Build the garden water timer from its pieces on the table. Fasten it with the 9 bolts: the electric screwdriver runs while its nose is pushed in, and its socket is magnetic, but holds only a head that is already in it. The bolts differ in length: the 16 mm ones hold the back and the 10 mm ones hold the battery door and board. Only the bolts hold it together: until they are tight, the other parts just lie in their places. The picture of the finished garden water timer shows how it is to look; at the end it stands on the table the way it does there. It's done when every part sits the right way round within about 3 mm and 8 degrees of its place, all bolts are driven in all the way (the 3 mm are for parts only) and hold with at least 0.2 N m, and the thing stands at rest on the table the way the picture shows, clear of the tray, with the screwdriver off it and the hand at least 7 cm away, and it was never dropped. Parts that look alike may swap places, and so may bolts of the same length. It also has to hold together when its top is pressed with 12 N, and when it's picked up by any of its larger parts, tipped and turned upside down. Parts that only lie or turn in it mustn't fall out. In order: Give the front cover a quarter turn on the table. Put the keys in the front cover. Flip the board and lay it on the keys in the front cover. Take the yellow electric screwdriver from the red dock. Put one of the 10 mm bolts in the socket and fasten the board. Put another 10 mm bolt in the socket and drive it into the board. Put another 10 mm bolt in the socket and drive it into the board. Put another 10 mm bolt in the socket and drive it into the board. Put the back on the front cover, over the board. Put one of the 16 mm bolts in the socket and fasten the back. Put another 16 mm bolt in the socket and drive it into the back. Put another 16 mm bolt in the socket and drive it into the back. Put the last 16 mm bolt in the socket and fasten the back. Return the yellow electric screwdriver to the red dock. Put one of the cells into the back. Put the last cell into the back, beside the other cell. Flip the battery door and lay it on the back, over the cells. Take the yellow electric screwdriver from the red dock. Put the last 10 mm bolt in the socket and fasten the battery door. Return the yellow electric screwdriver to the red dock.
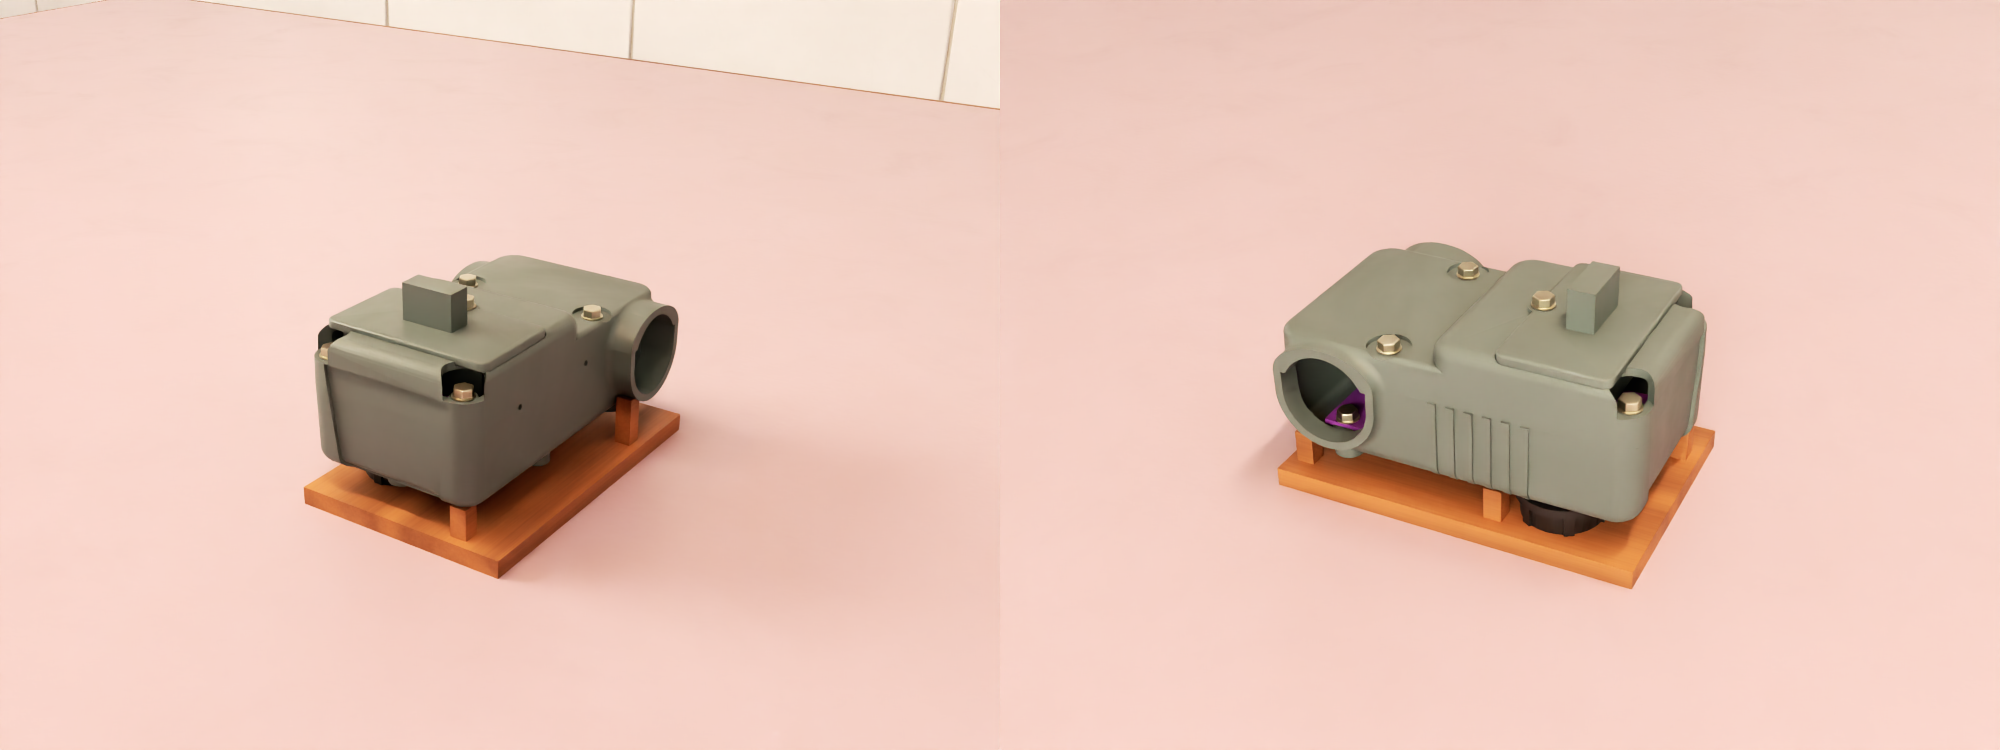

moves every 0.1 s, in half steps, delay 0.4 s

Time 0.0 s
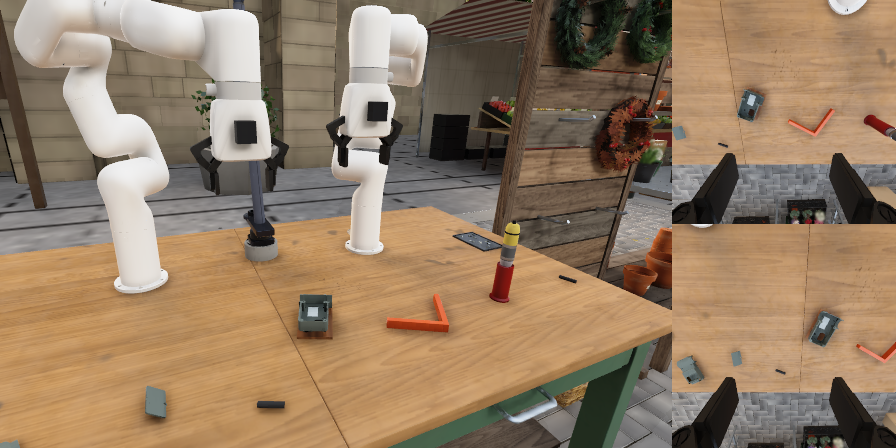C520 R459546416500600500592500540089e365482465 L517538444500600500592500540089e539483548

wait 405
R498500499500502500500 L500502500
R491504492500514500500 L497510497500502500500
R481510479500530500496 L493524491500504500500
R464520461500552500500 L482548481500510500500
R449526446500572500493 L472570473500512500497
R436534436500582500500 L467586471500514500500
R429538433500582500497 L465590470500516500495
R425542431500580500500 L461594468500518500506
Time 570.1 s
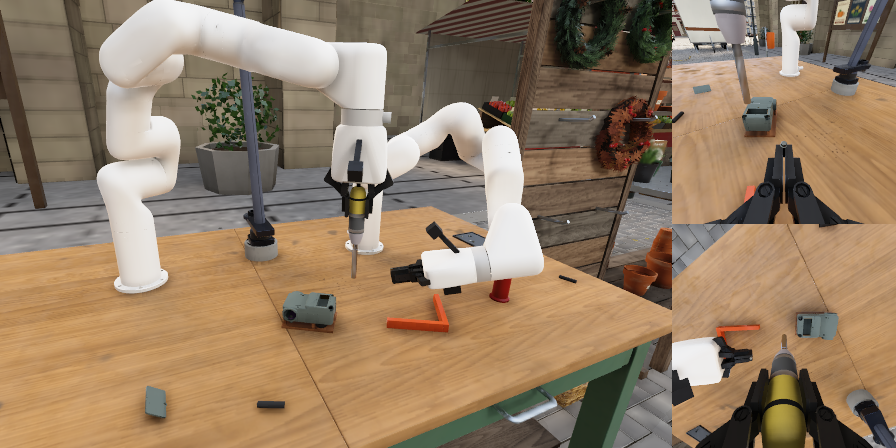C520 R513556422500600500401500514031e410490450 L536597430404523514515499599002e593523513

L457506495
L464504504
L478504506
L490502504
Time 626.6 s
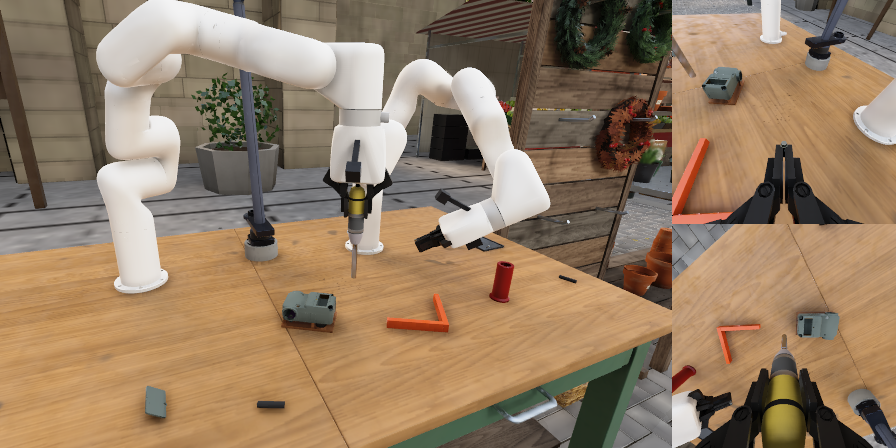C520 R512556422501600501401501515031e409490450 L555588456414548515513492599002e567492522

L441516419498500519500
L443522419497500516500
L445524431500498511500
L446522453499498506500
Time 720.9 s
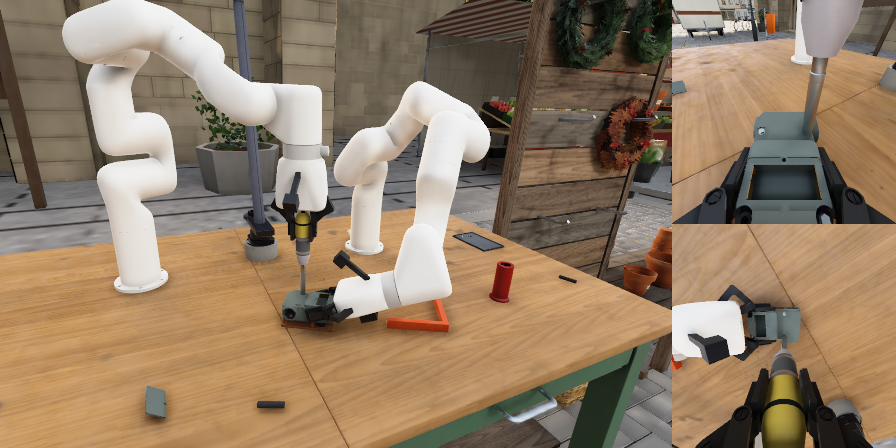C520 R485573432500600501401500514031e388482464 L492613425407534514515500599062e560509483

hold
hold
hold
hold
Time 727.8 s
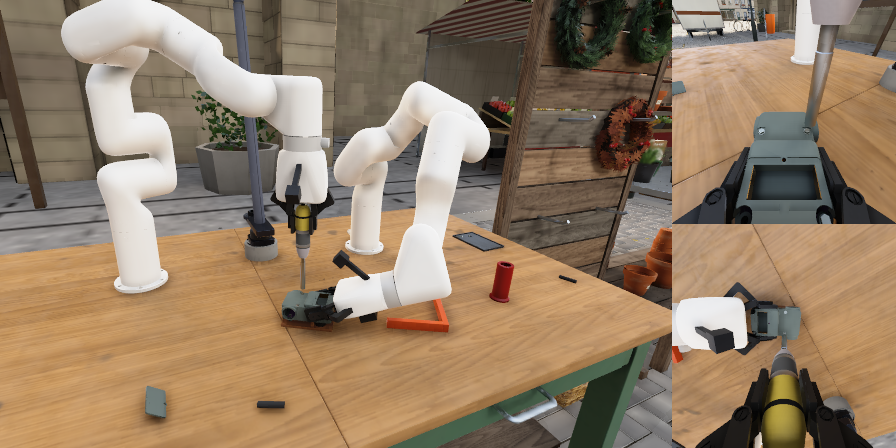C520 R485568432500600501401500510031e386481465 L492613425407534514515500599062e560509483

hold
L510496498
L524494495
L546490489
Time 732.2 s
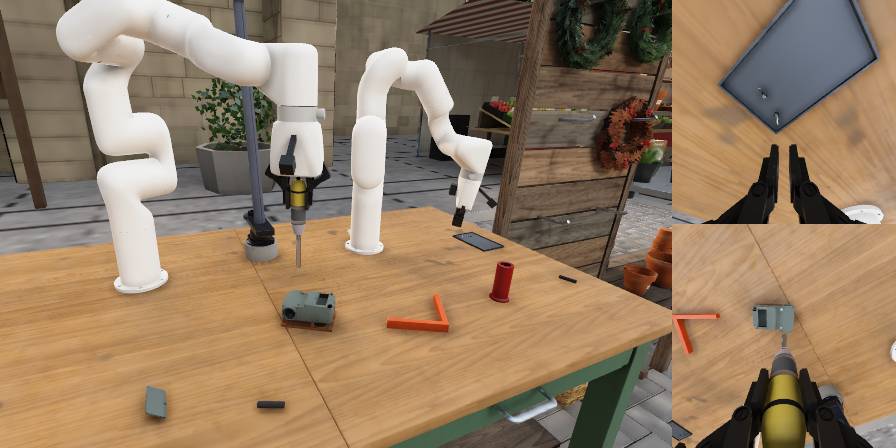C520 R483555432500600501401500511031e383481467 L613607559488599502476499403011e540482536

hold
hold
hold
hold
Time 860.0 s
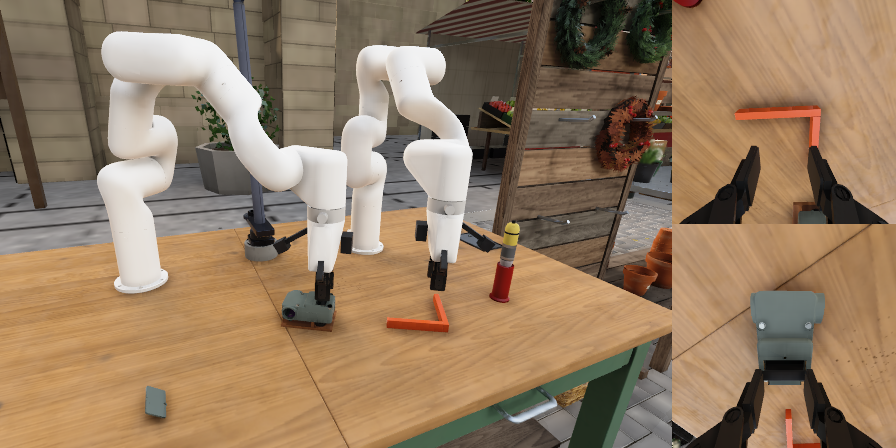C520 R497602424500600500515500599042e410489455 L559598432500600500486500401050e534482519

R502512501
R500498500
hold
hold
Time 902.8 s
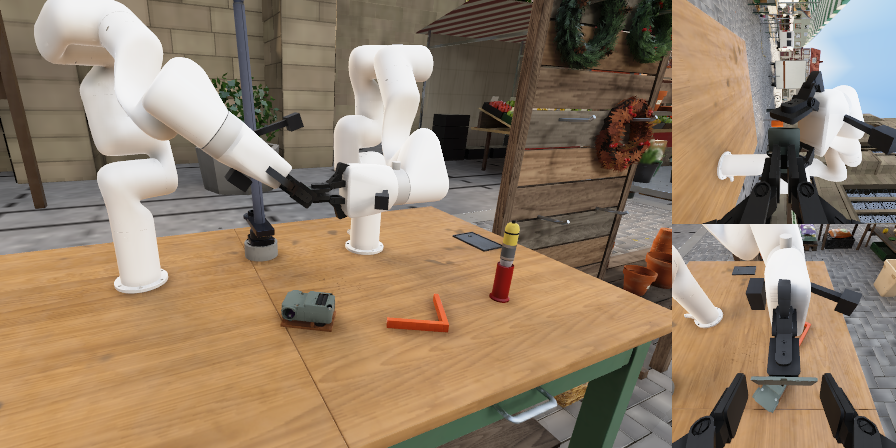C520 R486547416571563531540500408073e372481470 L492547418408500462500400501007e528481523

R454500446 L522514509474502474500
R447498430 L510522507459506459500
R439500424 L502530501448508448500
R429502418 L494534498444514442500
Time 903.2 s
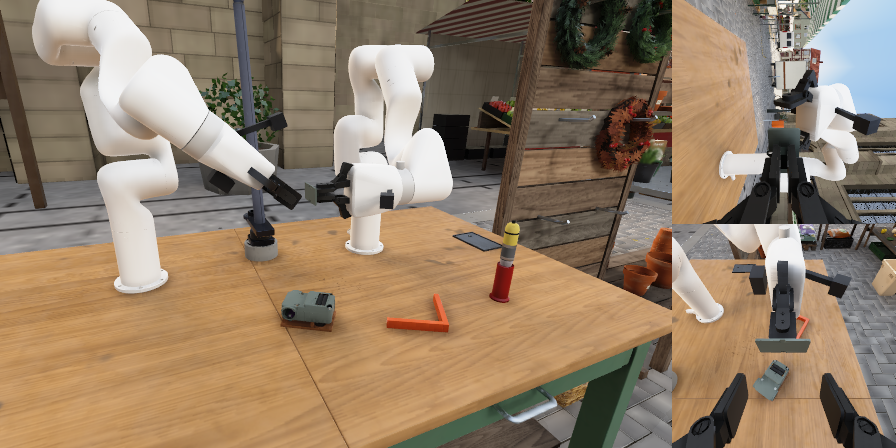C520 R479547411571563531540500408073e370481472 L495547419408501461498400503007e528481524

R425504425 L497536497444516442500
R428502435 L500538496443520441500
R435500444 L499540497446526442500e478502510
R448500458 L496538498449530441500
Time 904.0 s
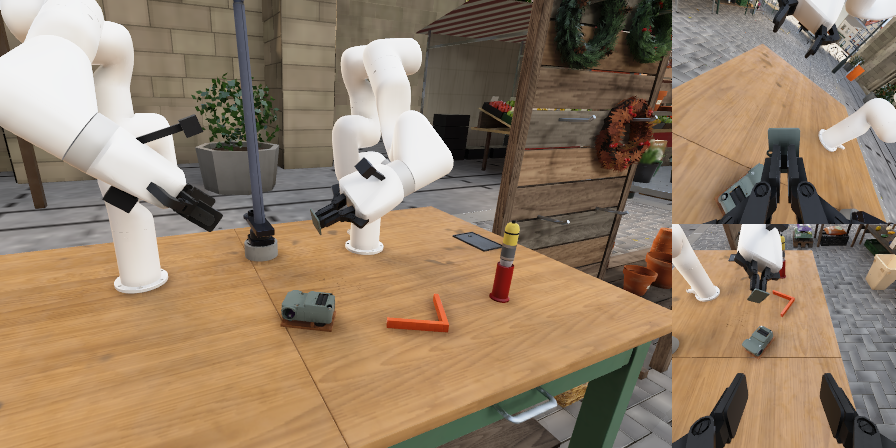C520 R452547383572563531540500408073e375481462 L496561419416541466448453571007e522481528

L497538497459548448500
L496536498463552449500
L498536499465556450500
L498534499468558452500
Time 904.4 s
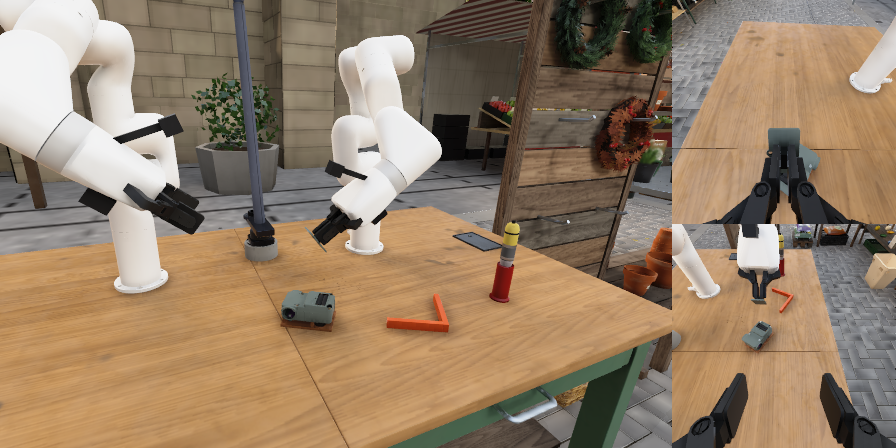C520 R449547380572563531540500408073e376481460 L496569419428562471464502593007e521481529

L496534498470562453500
L498532499474566454500
L498532499479566456500
L498534499483568458500
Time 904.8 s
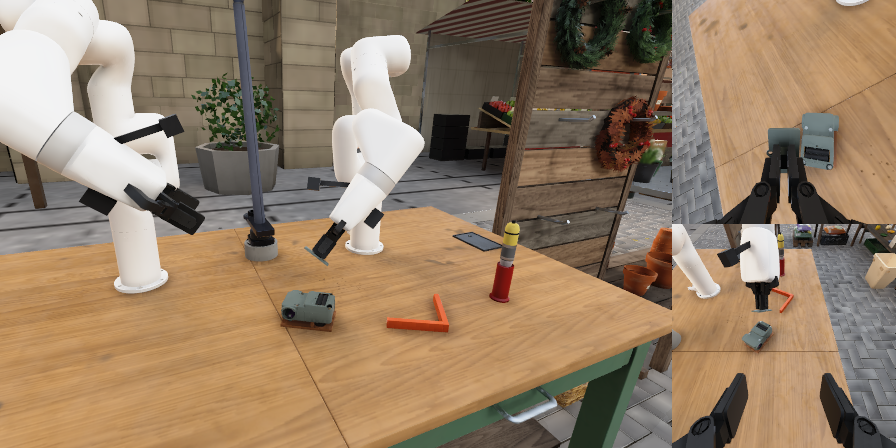C520 R449547380571563531540500408073e376481460 L496577419443579477509534594007e521481527

L500534500487570460500
L499536502491574459500
L501534498495574461500
L501534498500572465500
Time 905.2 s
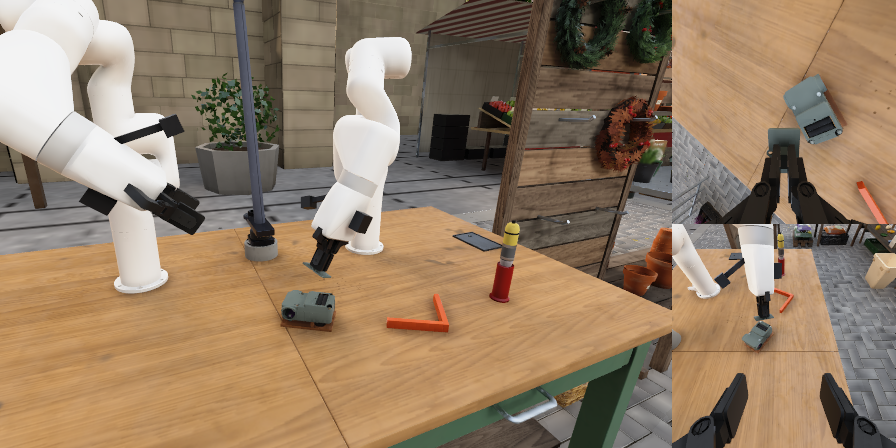C520 R449547380571563531540500408073e376481460 L495584418463592485562537569007e524482522

L498532499503570468500
L500524500502556475500
L503516499503536484500
L503510499502520490500
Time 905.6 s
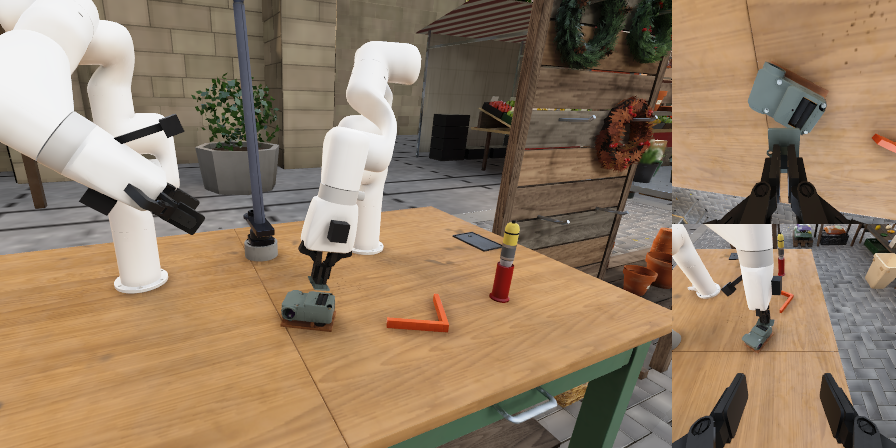C520 R449547380571563531540500408073e376481460 L495591418484599494596517523007e530483514

L500504500502508496500
hold
hold
hold
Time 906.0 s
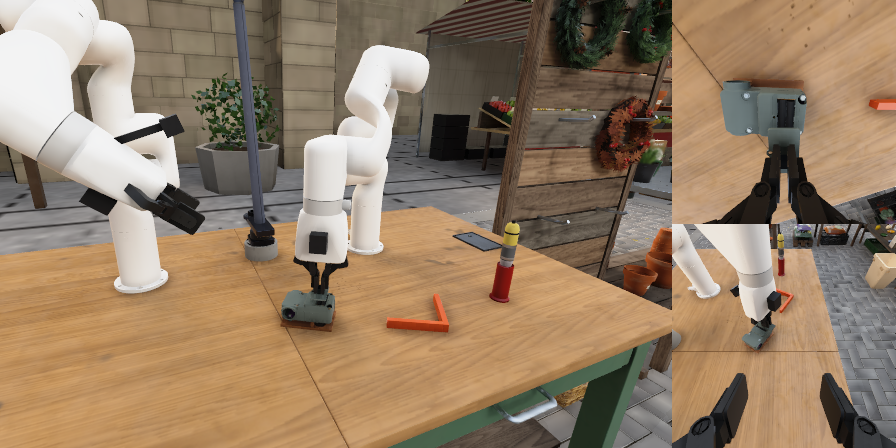C520 R449547380571563531540500408073e376481460 L495596418499600500599501487007e533486505

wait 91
L501506509
L503514519
L502520527500502500500
L504520528
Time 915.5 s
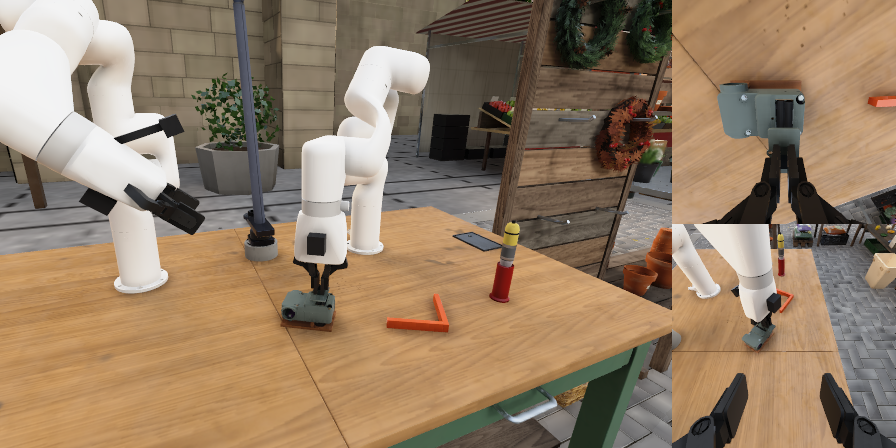C520 R449547380571563531540500408073e376481460 L495596418499600500599500486007e533486504

L501518522
L503512514
L501510507
L501508503
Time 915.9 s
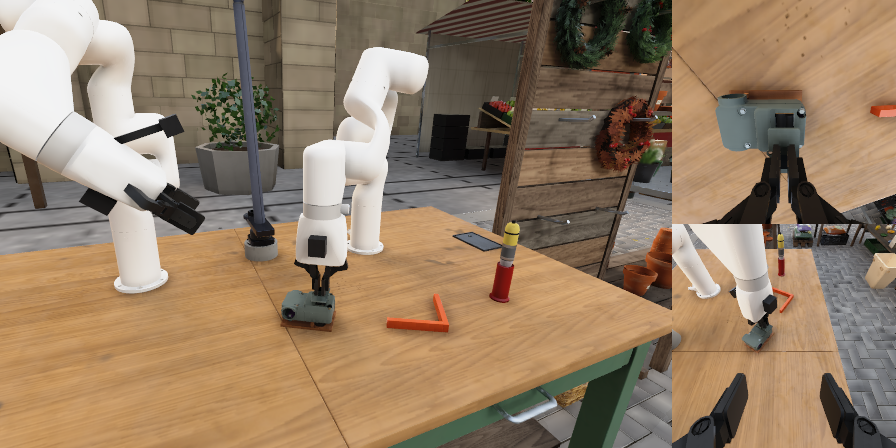C520 R449547380571563531540500408073e376481460 L496599422499600500599501485007e533486506

hold
L500502500
hold
hold
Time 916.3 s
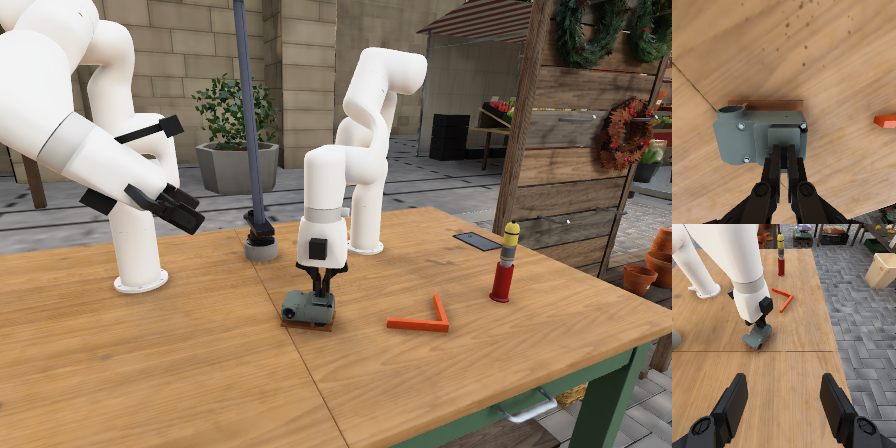C520 R449547380571563531540500408073e376481460 L496602425500600500599500485007e532485507

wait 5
L498502499
L498504499
L500504500
L501502498
hold
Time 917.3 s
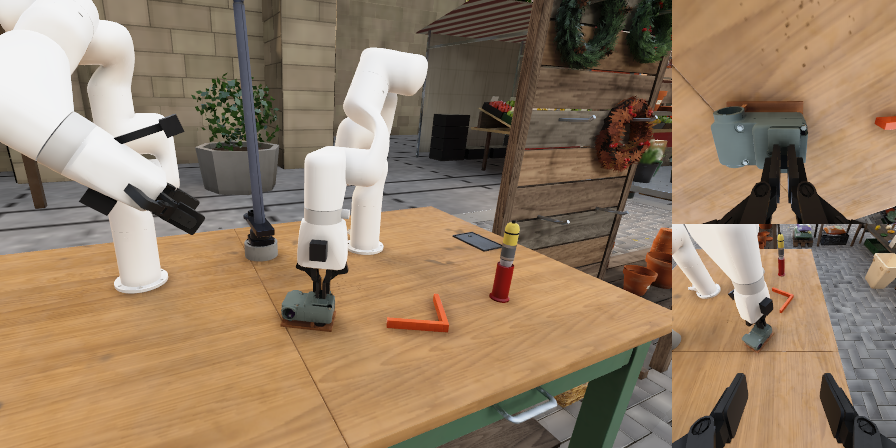C520 R449547380571563531540500408073e376481460 L496602425500600500599500485007e532485507

L500502500500500500514
L500502500500500500507
hold
L500500500
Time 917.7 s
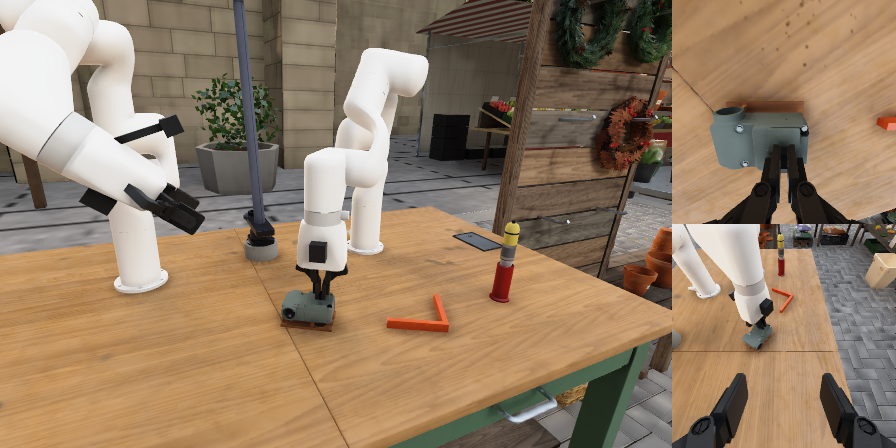C520 R449547380571563531540500408073e376481460 L496603424500600500599501485007e533486506

hold
hold
hold
hold
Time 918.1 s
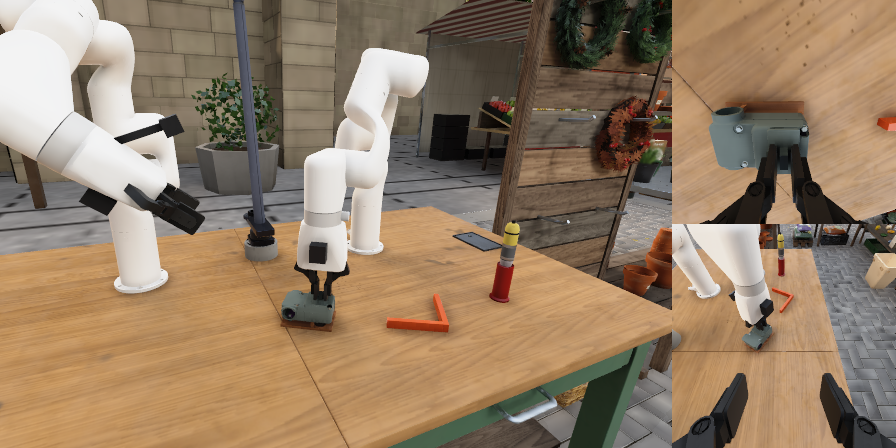C520 R449547380571563531540500408073e376481460 L496603424499600500599501485014e533486505

L503500499
L505500498
L507498499
L505500498
L503500499
hold
L500498500500500500506
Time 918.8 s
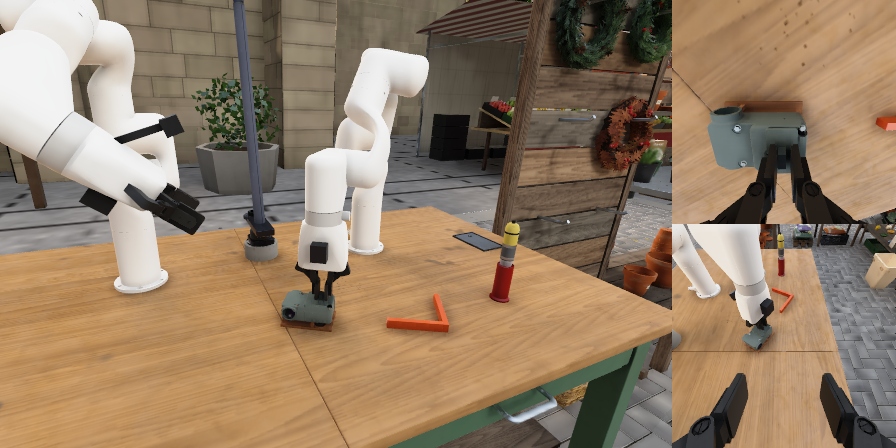C520 R449547380571563531540500408073e376481460 L497603424500600500599500485014e533486506

L496498500
L494492499
L494482498
L496472490
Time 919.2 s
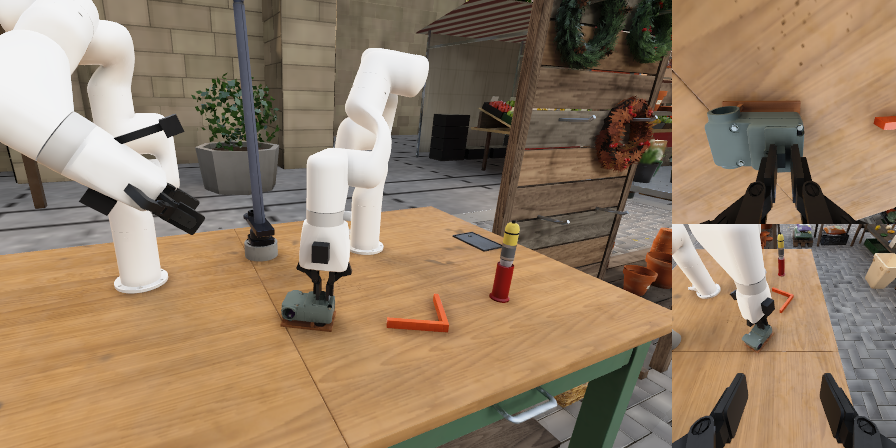C520 R449547380571563531540500408073e376481460 L497603424499600500599501485014e533486506

L495466476
L496470474
L498478480
L498488488
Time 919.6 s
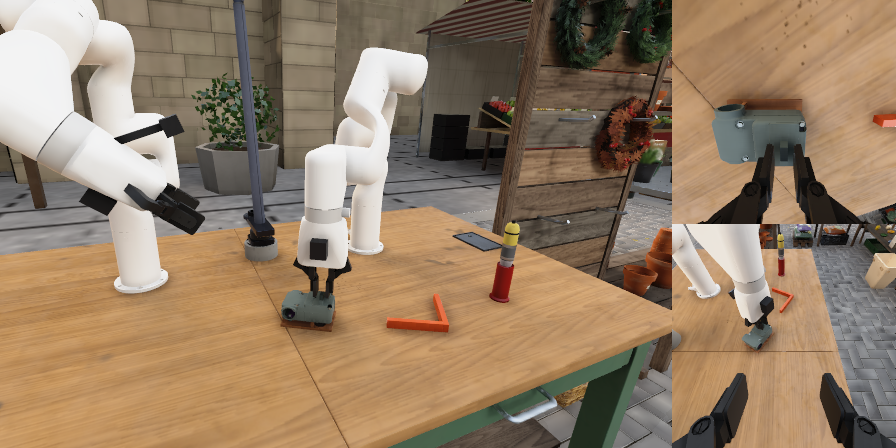C520 R449547380571563531540500408073e376481460 L496600424500600500599500485020e532485507

hold
hold
hold
hold
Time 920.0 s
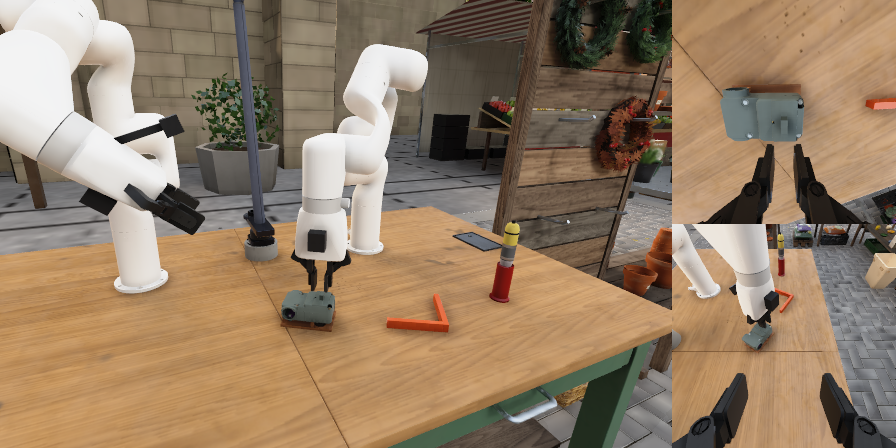C520 R449547380571563531540500408073e376481460 L495595419499600500599501485020e533486506

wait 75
L504498502501494498500
L512498503501482494500
L524494506501464487503
L540492513500444480500
L551488517497428477505
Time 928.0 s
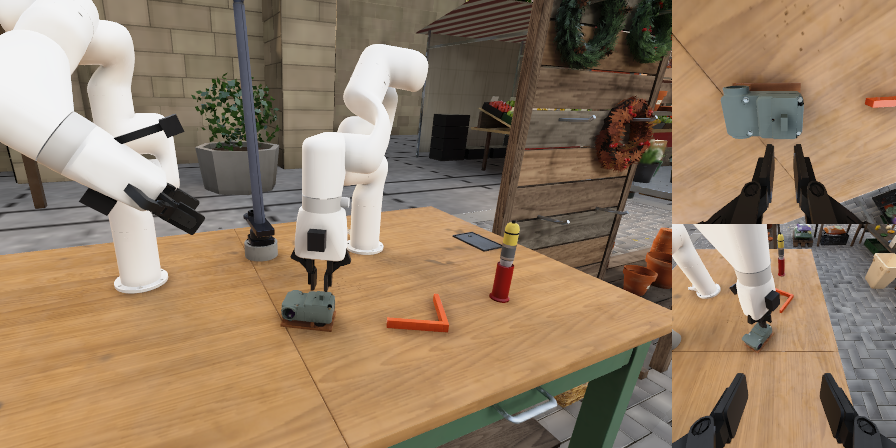C520 R449547380571563531540500408073e376481460 L495595419499600500599501485020e533486506

L554490521494422473500
L554490521490420472500
L556488522486420470500
L558490518484420471504
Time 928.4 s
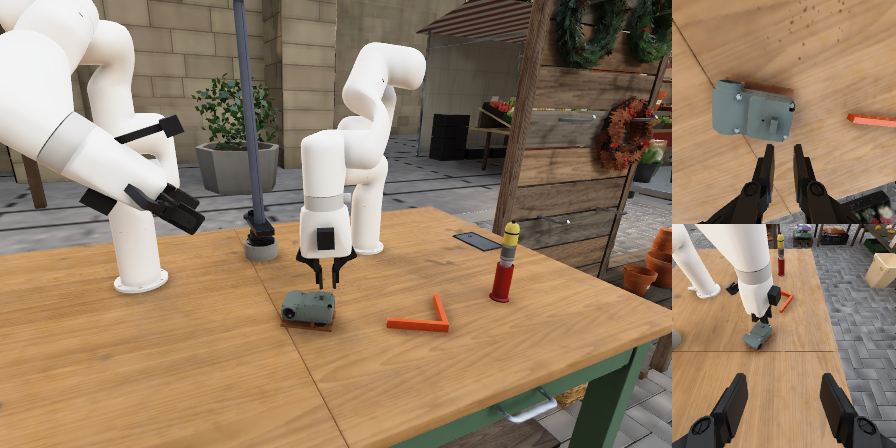C520 R449547380571563531540500408073e376481460 L500593420508600501599492511020e531485508

L556490517479422472500
L559492519477422468500
L555492519472426469500
L557494520468426467504
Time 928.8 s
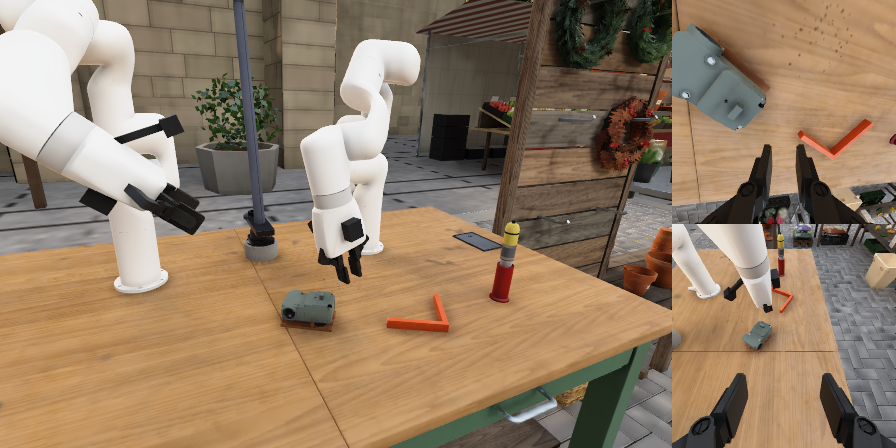C520 R449547380571563531540500408073e376481460 L512591425526597505573477565025e528484512

L558494518465428465500
L556496517464432467500
L553496518459434468500
L553496518456434466504
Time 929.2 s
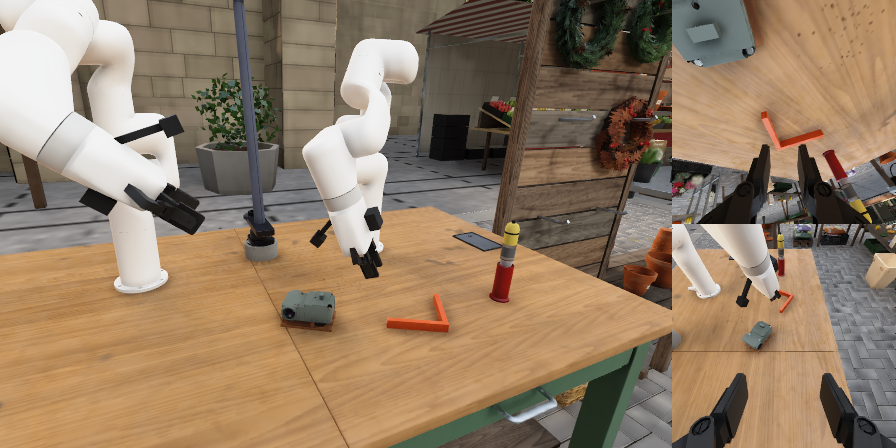C520 R449547380571563531540500408073e376481460 L524589429543590508521481596029e528483513

L555496519452436464500
L558498518450440464500
L559500519447442462500
L555504519446448464504
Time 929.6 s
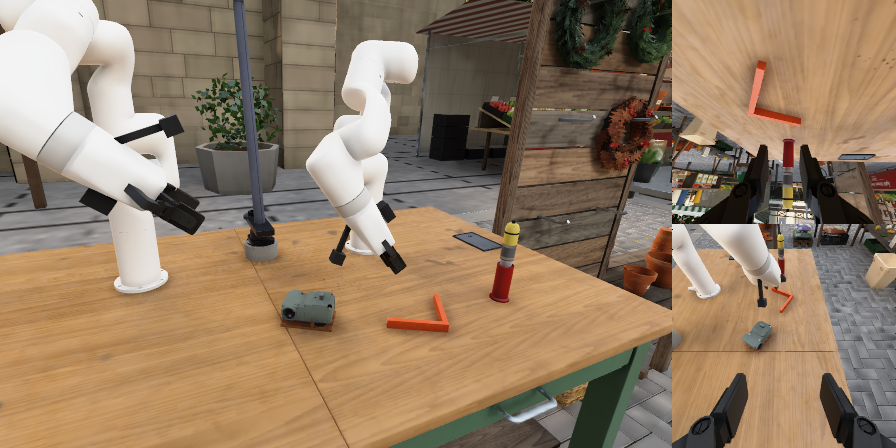C520 R449547380571563531540500408073e376481460 L537588433558580511469510595033e528483513

L555504519442450462500
L554502521440452462500
L552500520438456463500
L552500520436458462504
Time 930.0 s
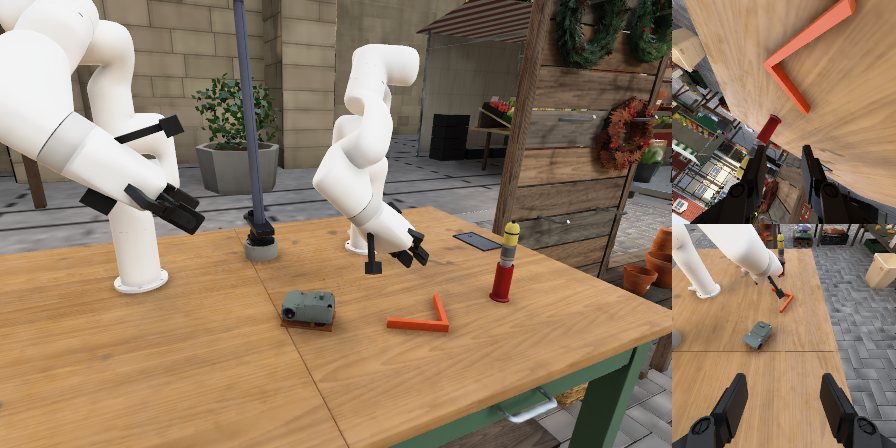C520 R449547380571563531540500408073e376481460 L549588437573567514440552561037e528484511

L552502520432460460500
L552504516430466460500
L556506517430470460500e516514468
L558506518428472461504
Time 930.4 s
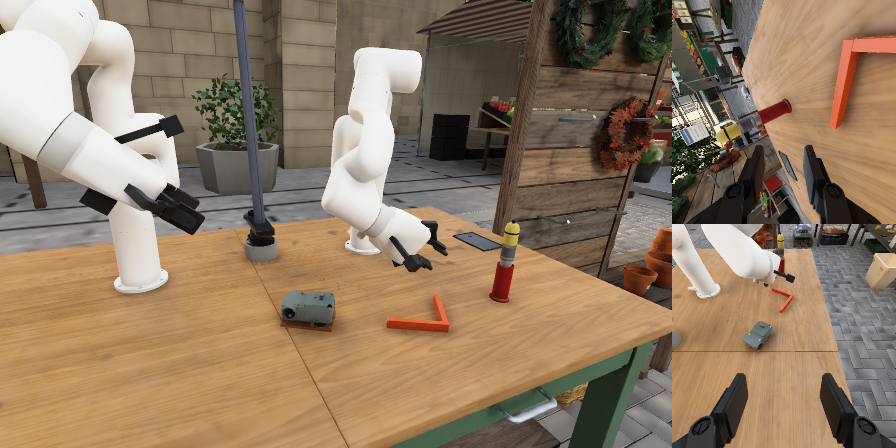C520 R449547380571563531540500408073e376481460 L562588442585550516449586502043e530485507

L556506517428476461500
L552506516428480461500
L552510520426484460500
L551510517426488460504
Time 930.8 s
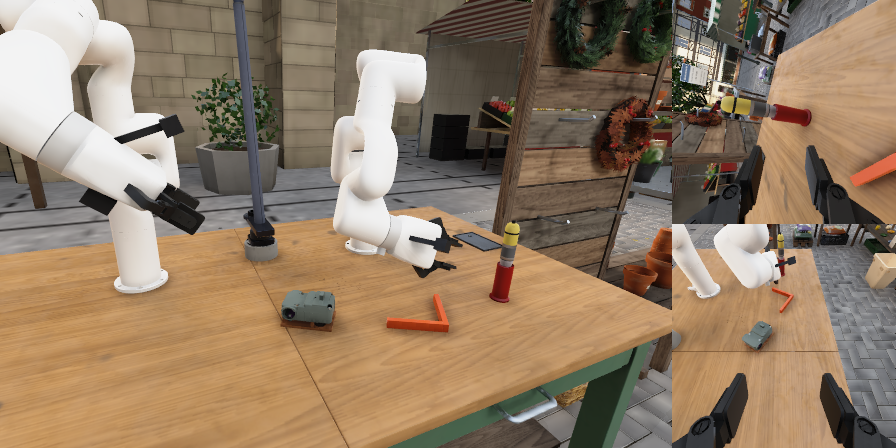C520 R449547380571563531540500408073e376481460 L572589445592535518477585453045e531487502

L550514519428492461500
L544508514438496467500
L531508509457498478500
L516504503473500486500
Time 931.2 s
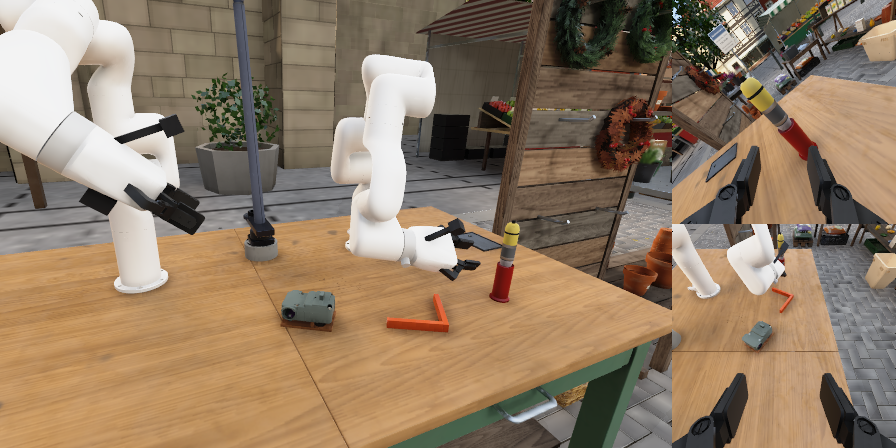C520 R449547380571563531540500408073e376481460 L584590449597517519508550414049e534491495

L507502503490500493500
hold
L500500500500500500500
hold
